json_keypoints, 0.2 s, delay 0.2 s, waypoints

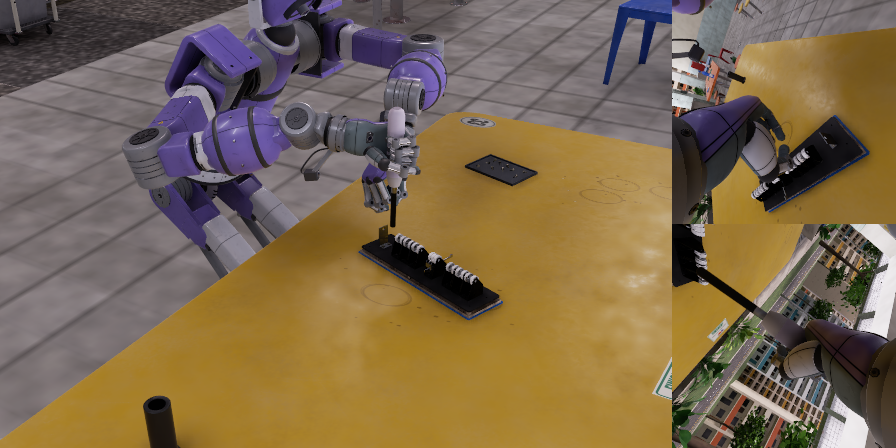R 654 -356 296, 90 -42 -6, 42 91 -6, 0, tips 35 65 102, 21 40 64, 5 40 64, -10 37 58. L 530 -209 113, 37 0 -93, 31 94 13, 1, tips 17 -35 107, 19 -59 108, 6 -43 75, -10 -40 66. Base. Camera 1275 -1522 905, -49 73 -48, 84 54 -3
{"right": {"points": [545.9, -305.8, 303.2, 650.3, -365.4, 296.8, 658.6, -347.3, 295.6], "thumb": [34.6, 64.6, 101.8], "index": [20.6, 40.2, 64.1], "middle": [5.4, 39.8, 64.0], "ring": [-10.0, 37.4, 58.1]}, "left": {"points": [485.2, -209.1, 224.7, 533.3, -199.1, 114.7, 526.7, -219.2, 112.0], "thumb": [17.2, -34.7, 106.6], "index": [18.5, -59.0, 107.7], "middle": [6.3, -43.1, 74.6], "ring": [-9.9, -40.2, 65.9]}, "base": [0.0, 0.0, 0.000]}

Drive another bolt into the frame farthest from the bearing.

{"right": {"points": [545.8, -305.4, 315.2, 650.2, -364.9, 308.7, 658.6, -346.8, 307.5], "thumb": [34.3, 65.2, 101.4], "index": [21.3, 46.6, 57.8], "middle": [5.1, 47.3, 58.4], "ring": [-10.2, 40.9, 55.6]}, "left": {"points": [488.5, -183.4, 224.6, 536.7, -173.3, 114.7, 530.0, -193.5, 112.0], "thumb": [17.6, -34.8, 106.4], "index": [18.4, -59.0, 107.7], "middle": [6.3, -43.2, 74.7], "ring": [-9.9, -40.2, 66.0]}, "base": [0.0, 0.1, 0.000]}
